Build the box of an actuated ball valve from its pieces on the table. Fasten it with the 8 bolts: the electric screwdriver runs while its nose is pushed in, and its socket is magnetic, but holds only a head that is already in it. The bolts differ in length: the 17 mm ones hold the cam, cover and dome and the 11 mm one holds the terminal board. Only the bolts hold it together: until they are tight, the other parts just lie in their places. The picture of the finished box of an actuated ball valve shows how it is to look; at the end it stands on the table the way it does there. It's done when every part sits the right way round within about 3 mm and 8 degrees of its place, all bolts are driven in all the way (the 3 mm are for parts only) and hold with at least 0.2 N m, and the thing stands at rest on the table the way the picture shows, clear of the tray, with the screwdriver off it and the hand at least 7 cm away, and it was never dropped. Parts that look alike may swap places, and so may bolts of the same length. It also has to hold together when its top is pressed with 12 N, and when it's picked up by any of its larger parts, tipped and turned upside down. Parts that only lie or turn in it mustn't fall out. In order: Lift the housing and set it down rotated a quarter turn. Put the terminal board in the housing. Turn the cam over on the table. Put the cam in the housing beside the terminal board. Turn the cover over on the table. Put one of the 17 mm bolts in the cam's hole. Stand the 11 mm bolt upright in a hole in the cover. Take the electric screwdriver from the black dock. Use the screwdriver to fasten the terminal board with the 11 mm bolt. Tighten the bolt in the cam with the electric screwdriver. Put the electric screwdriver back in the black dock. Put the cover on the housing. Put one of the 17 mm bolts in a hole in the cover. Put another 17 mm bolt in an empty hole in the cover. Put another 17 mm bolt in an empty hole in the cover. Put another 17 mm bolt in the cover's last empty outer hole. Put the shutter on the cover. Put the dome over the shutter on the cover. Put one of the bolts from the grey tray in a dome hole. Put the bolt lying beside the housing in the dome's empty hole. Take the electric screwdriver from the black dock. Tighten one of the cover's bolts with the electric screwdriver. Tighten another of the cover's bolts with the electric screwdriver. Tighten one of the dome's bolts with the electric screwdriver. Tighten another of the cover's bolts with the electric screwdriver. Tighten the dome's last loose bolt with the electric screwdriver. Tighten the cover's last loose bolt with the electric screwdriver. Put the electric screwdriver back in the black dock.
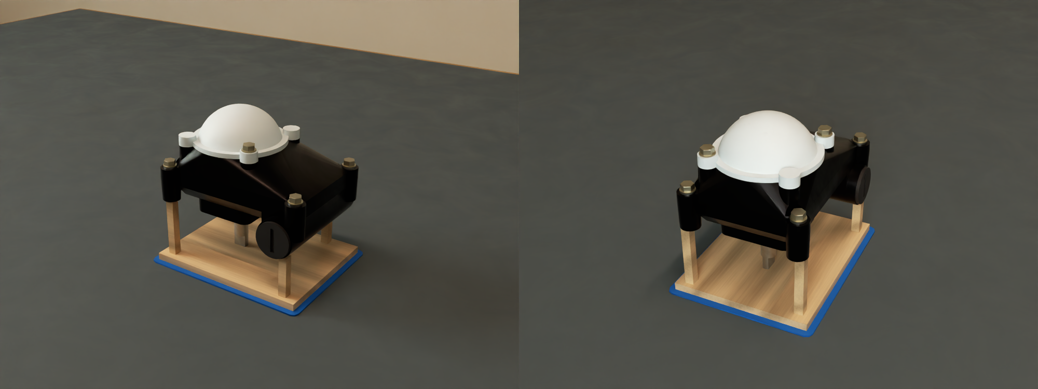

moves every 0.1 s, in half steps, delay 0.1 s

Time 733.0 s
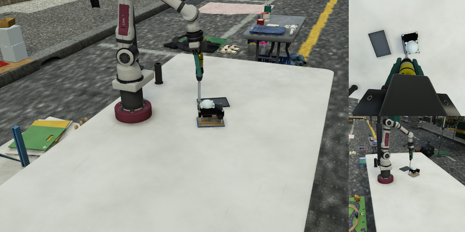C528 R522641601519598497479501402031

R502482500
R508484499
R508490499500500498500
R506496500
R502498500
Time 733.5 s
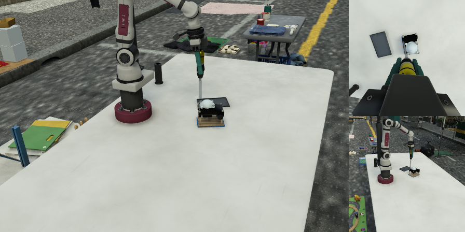C528 R524638601520598497479502402031

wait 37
R498500500
R496502500
R494502498
R494504498
R494506500
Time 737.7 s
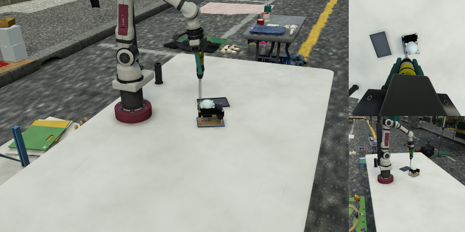C528 R523638600520598497479502402031

R496506502
R498506502
R498506500
R498508498
R500508498
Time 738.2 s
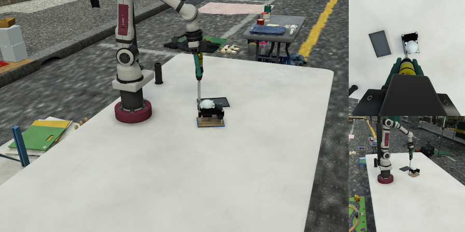C528 R522640601520598497479502402031

R500510500
R500510500
R500498500
hold
hold
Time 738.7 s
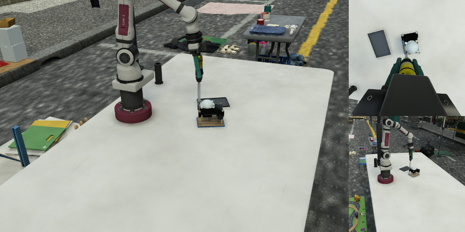C528 R522642600520598497479502402031

hold
hold
hold
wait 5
R500502500
R500506500
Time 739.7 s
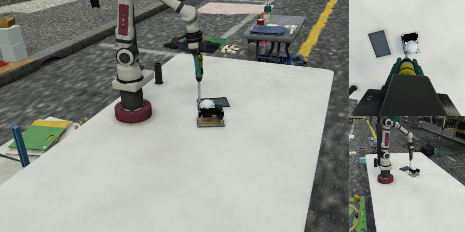C528 R522641600520598497479502402031

R500510500
R500514500
R500498500
hold
hold
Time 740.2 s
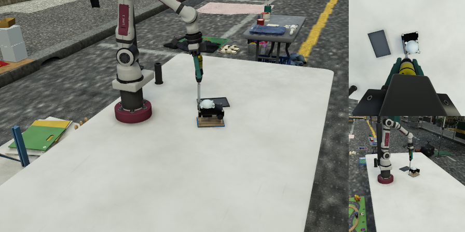C528 R522642601520598498479502402031

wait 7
R500496500
R498492500
R498486500
R498482500
R502480500
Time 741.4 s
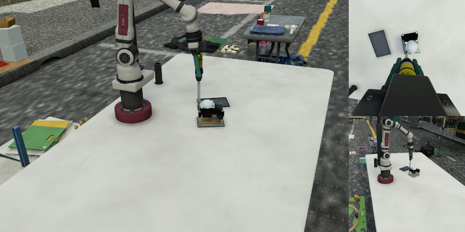C528 R522640601520598497479502402031

R508486499
R512492499
R508498499
hold
hold
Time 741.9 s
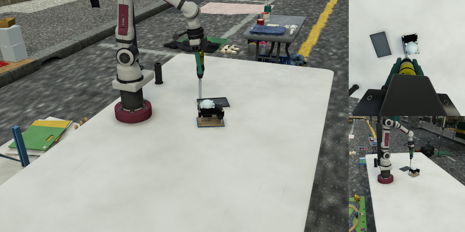C528 R523638600520598497479502402031

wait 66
R498500500
R494500500
R492502501
R492504503
R492506503
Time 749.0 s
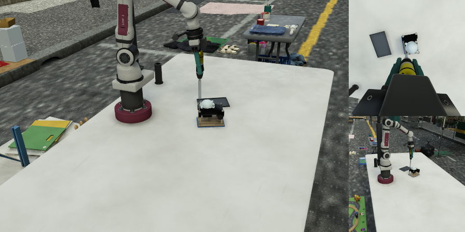C528 R523638600520598497479502402031

R494506502
R498506500
R498508500
R500508500
R500506500
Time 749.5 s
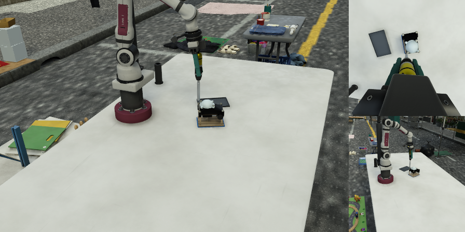C528 R521640601520598497479502402031

R502504500
R502502498
R502502498
R500504498
R500506498
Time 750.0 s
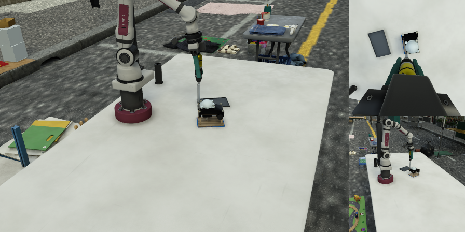C528 R522642601520598497479502402031

R500508498
R500508498
R500506498
R500504498
R500498500500500500500
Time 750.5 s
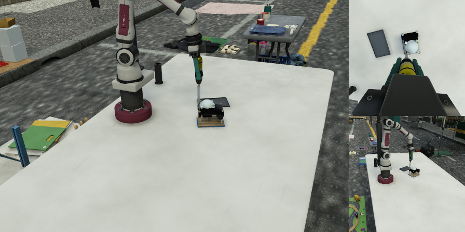C528 R522644600520598498479502402031

R500498500498500500500
hold
hold
hold
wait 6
R500502498
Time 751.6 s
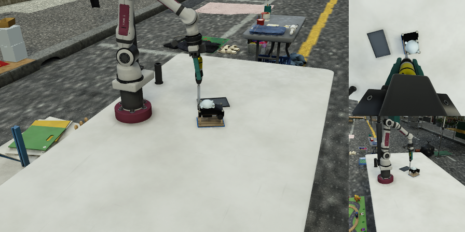C528 R522644600520598498479502402031

R500506498
R500508500
R500508500
hold
R500508498
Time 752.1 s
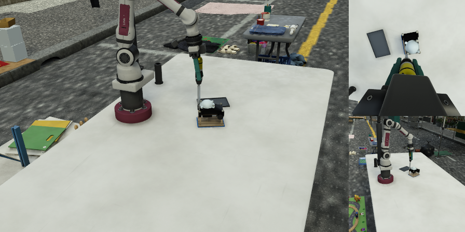C528 R522644600520598498479502402031

hold
hold
R498508498
hold
hold
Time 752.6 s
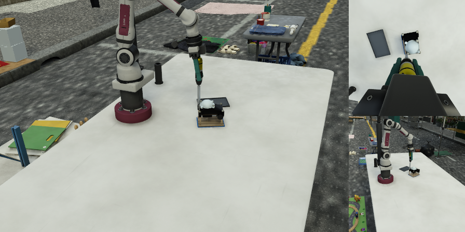C528 R522645600520598498479503402031

R500508500
hold
hold
R500508498
hold
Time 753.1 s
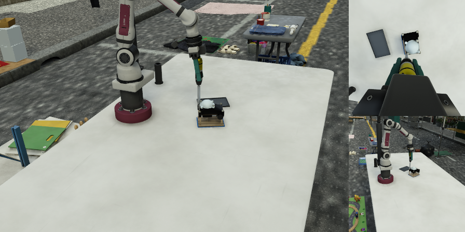C528 R522645600520598498479502402031

R500510498
hold
hold
hold
hold
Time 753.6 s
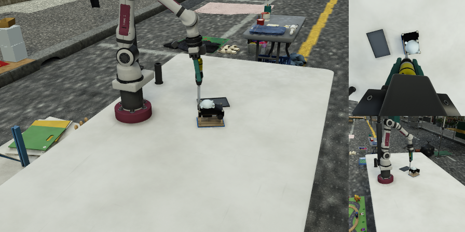C528 R522645600520598498479502402031

hold
hold
hold
R500510498
hold
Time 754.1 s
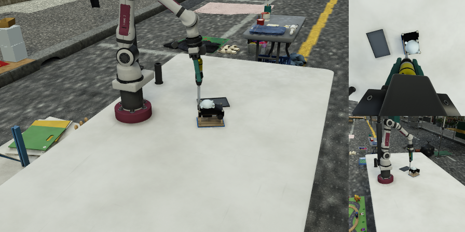C528 R522646600520598498479502402031

hold
hold
hold
hold
hold
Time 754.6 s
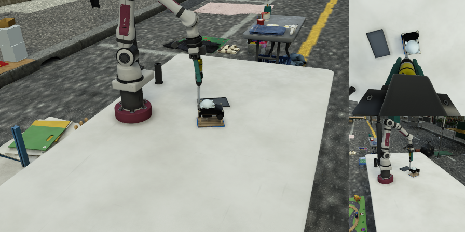C528 R522646600520598498479502402031

R500510500
hold
hold
hold
R498508498
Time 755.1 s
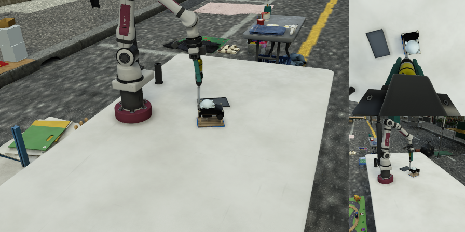C528 R522646601520598498479502402031

hold
hold
hold
hold
hold
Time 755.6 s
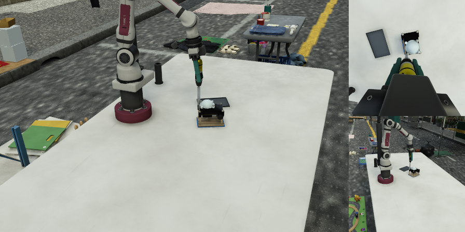C528 R522646600520598498479502402031

hold
R500508498
hold
R500510498
hold
hold
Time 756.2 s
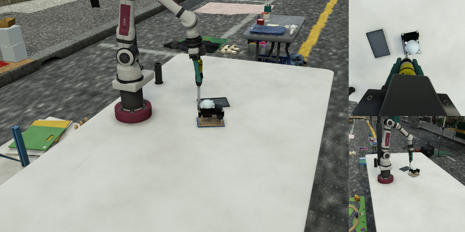C528 R522646600520598498479502402031

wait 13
R500508498
R500490498
R498460498
R498456498
R500474500
hold
R500498500
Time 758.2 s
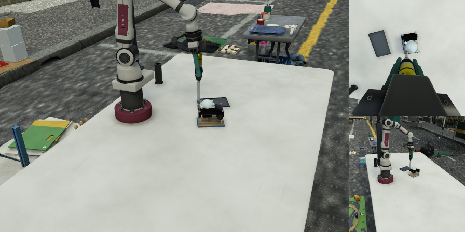C528 R522640600520598497479502402031

hold
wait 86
R507498510500502502500
R515496519502506504500
R529494538504512504500
R538492557504518506500
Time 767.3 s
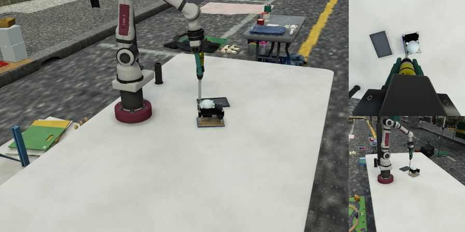C528 R523640602518598497477502403031

R544490577505524508500
R545488591507528508500
R537488602505528508500
R530486608503528508500
R520488611503530508500
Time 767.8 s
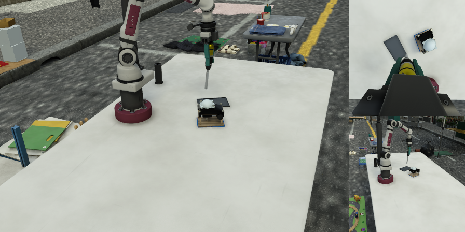C528 R534637625509599496454501411030

R514488613500530506500
R502488612498530504500
R492490607498530504500
R479490604498530504500
R471490602496528504500
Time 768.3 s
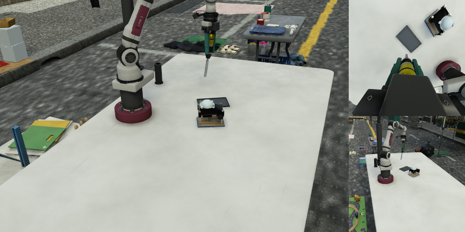C528 R535634653502600491432495427030

R461490603494528502500
R451490600494530502500
R443488600494530500500
R437488599492530501500
R430490593492530499500
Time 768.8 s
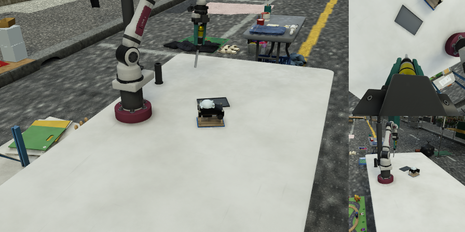C528 R523631679498599484415490448031

R424496586492530499500
R415498576492530497500
R411500568492530497500
R408498561492530495500
R408496555492530495500
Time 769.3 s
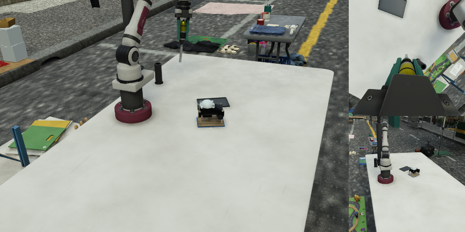C528 R502631700496597476404490473031

R403496549493528492500
R401498541493528492500
R410506528493526492500
R425514517496522494500
R444530504498516496500
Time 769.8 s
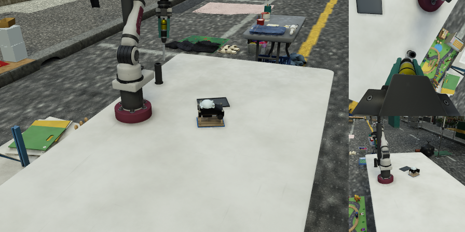C528 R478631711497595469400497498031

R462544497500510496500
R477556492504504498500
R489564489506502500500
R495564486508500499500
R499564488510500497500
